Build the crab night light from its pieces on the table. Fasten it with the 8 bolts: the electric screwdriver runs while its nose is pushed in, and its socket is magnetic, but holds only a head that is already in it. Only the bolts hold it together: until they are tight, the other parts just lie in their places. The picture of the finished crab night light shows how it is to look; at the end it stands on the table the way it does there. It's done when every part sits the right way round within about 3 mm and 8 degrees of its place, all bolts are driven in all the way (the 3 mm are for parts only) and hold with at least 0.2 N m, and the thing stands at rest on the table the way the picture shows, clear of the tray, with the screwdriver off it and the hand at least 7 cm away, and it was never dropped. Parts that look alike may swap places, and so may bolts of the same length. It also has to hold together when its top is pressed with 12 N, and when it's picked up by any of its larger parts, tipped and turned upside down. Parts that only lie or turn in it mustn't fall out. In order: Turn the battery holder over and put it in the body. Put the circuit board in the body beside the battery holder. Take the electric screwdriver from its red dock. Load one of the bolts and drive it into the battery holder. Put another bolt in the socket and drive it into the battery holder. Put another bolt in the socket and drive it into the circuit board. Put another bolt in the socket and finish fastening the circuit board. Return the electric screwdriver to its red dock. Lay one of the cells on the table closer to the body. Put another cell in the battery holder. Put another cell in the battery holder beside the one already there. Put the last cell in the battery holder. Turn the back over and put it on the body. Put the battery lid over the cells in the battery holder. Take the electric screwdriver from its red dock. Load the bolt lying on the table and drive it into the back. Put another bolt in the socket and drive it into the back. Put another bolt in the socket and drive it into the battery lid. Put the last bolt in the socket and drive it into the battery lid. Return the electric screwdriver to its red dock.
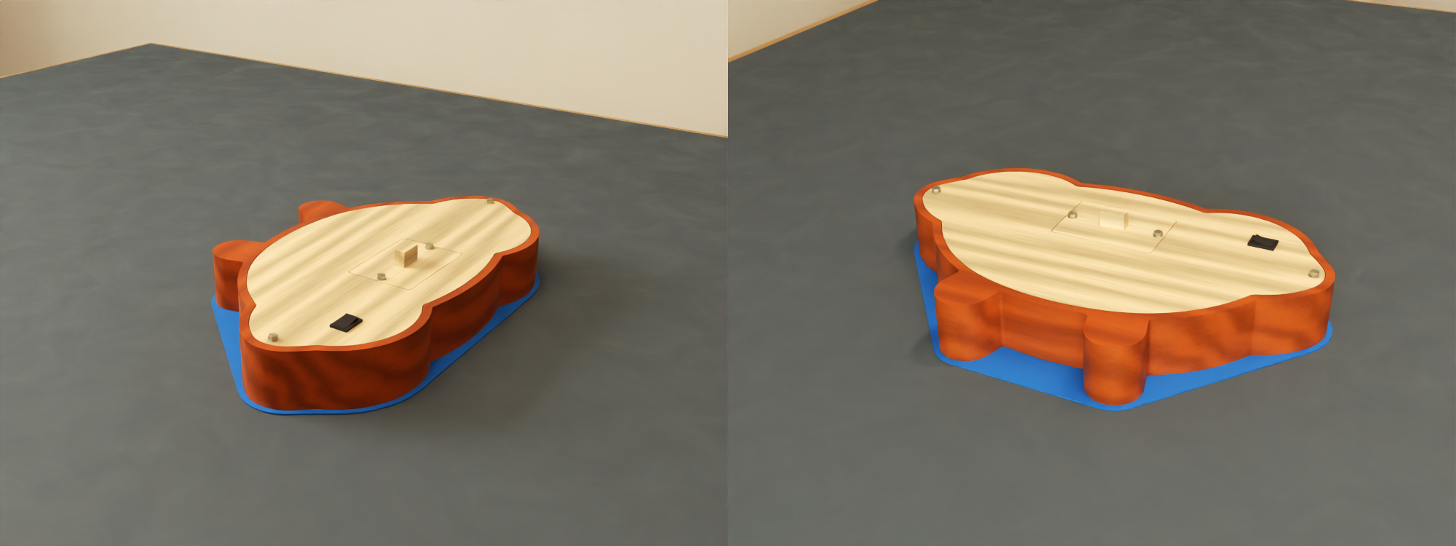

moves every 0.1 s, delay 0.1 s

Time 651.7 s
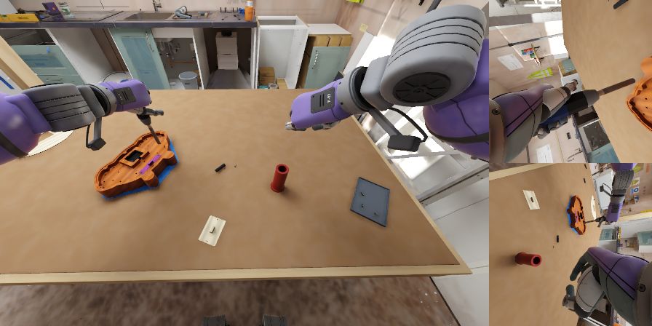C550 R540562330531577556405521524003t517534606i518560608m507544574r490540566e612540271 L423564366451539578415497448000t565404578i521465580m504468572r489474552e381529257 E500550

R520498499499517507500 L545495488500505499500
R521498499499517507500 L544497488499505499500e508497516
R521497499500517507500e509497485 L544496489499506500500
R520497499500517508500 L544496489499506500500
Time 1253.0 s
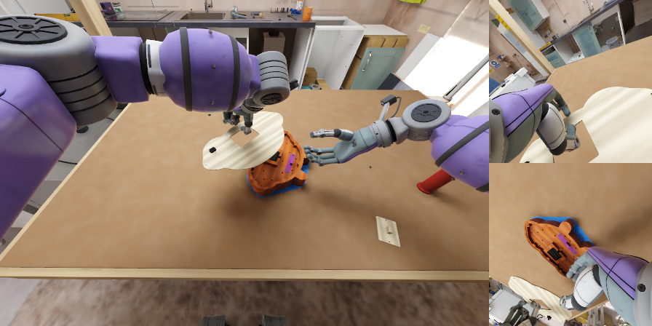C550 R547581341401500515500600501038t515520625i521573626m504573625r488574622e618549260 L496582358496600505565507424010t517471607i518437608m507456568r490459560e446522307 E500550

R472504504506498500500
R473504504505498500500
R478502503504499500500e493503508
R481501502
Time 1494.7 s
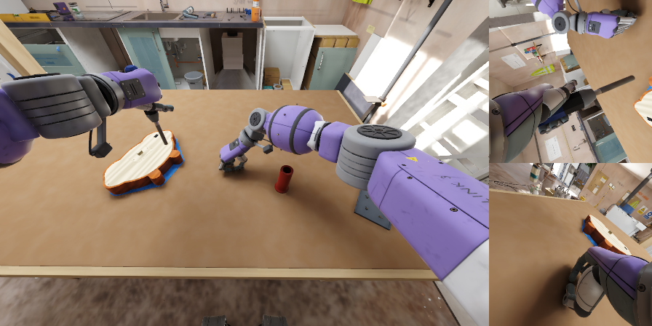C550 R492620346501600500401501483000t518536606i519557608m507543570r490540562e557548298 L438547351446533578417496444000t564403579i521460584m505465574r489467567e384522257 E500550

Rt500504500i500497500
hold
Rt500500499i500499499
Rt501501498i501497498m500500498r500500498
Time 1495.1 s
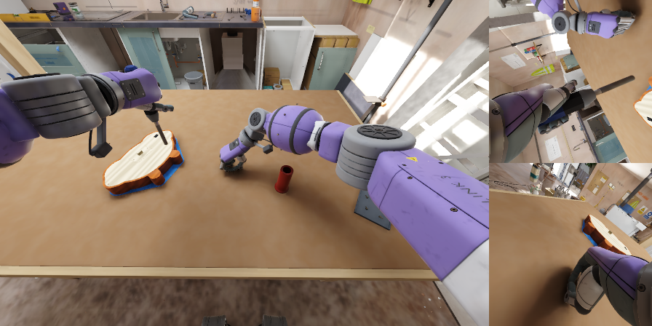C550 R492620346501600500401501483000t517540607i519553609m507543574r490540566e557548298 L438546351446533578417496444000t564403579i521460584m505465574r489467567e384522257 E500550

Rm500500497r500500497
Rt501503498i501496498m500500497
Rt500503499m500500497r500500497
Rm500500497
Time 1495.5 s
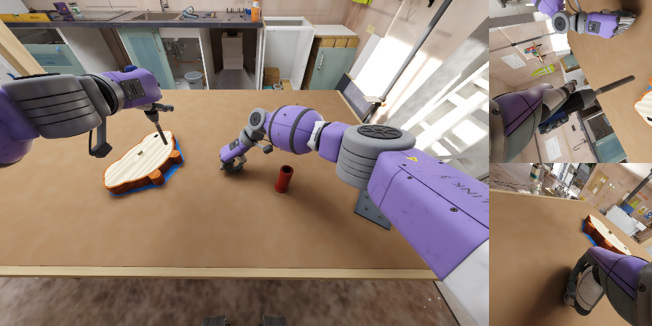C550 R492620346501600500401501483000t518539606i519552608m507543572r490540563e557548298 L438546351446533578417496444000t564403579i521460584m505465574r489467567e384522257 E500550

Rm500500497r500501498
Rr500501498
Ri500497498m500501498
hold
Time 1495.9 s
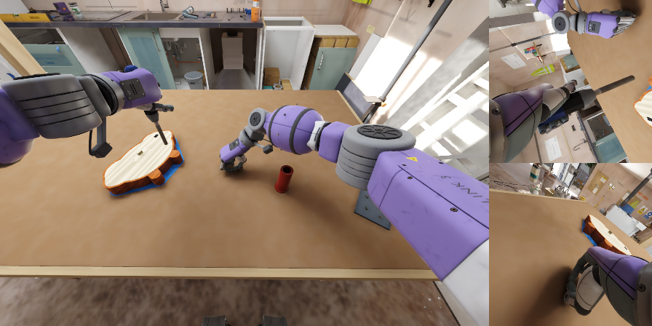C550 R492620346501600500401501483000t518539606i519552608m507543568r490541560e557548298 L438546351446533578417496444000t564403579i521460584m505465574r489467567e384522257 E500550

hold
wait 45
R500499500
R500498500
R501497500
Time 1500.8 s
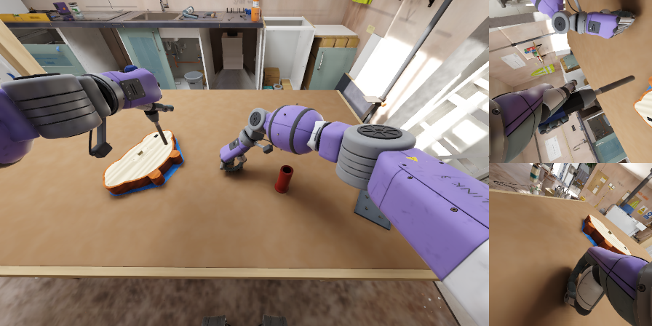C550 R492620346501600500401501483000t517539606i519552608m507544567r490541560e557548298 L438547351446533578417496444000t564403579i521460584m505465574r489467567e384522257 E500550

R501497500
R500497500
R500496499e503495502
hold
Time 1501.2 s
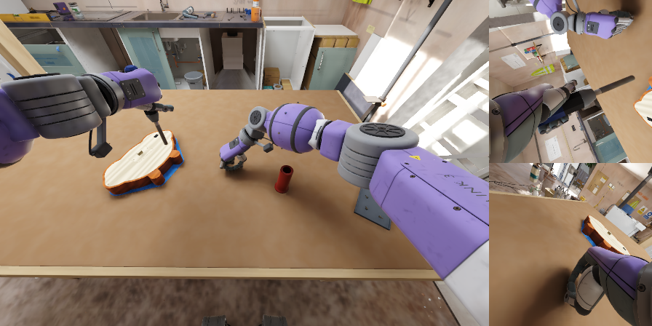C550 R492619346501600500401501483000t517539606i519552608m507544567r490541560e558548298 L438546351446533578417496444000t564403579i521460584m505465574r489467567e384522257 E500550

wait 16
Rt500502499
hold
hold
hold
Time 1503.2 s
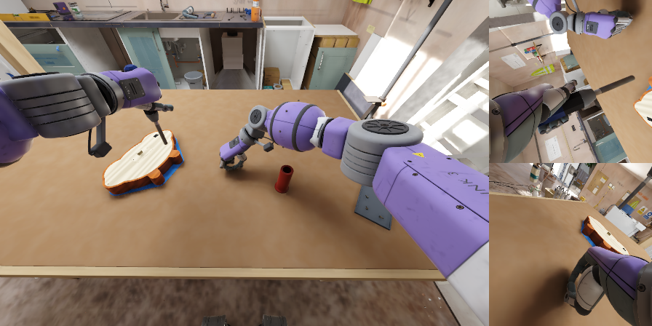C550 R488621346501600500402501483000t517539606i519552608m507544567r490541560e554550299 L434550351446533577417496444000t564403579i521460584m505465574r489467567e380526257 E500550

hold
hold
hold
hold
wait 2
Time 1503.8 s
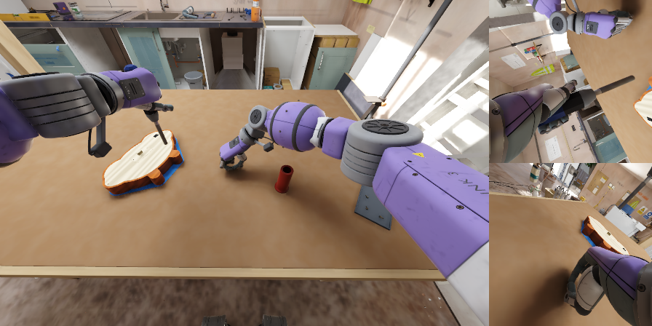C550 R488621346501600500402501483000t517539606i519552608m507544567r490541560e554550299 L434550351446533577417496444000t564403579i521460584m505465574r489467567e380526257 E500550

hold
hold
hold
hold
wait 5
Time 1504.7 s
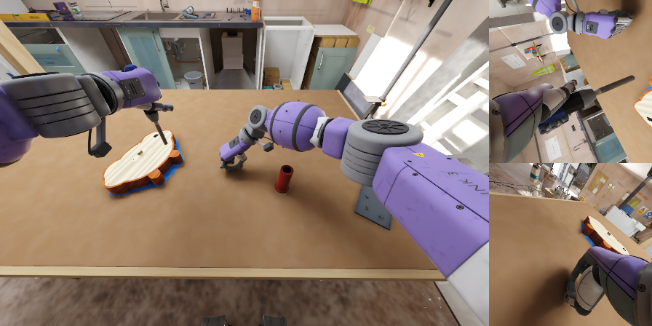C550 R488621346501600500402501483000t517539606i519552608m507544567r490541560e554550299 L434550351446533577417496444000t564403579i521460584m505465574r489467567e380526257 E500550

hold
hold
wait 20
R500497500t501506497i502493495
R500493500t501511494i502489492
